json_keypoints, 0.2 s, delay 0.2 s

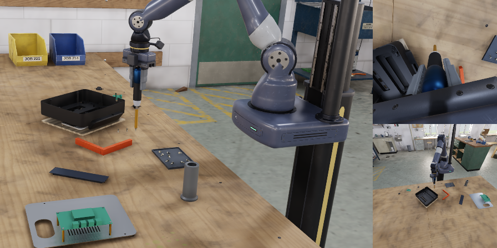R 452 -252 170, 0 0 -100, -53 85 0, 34. Base. Camera 1024 1420 664, -39 -86 -33, -92 39 8
{"arm": {"points": [451.8, -252.4, 290.2, 466.0, -275.3, 170.2, 437.4, -229.4, 170.3]}, "base": [0.0, 0.0, 0.000]}

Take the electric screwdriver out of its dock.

{"arm": {"points": [451.6, -252.3, 290.3, 456.8, -260.8, 170.3, 446.2, -243.6, 170.3]}, "base": [0.0, 0.1, 0.000]}
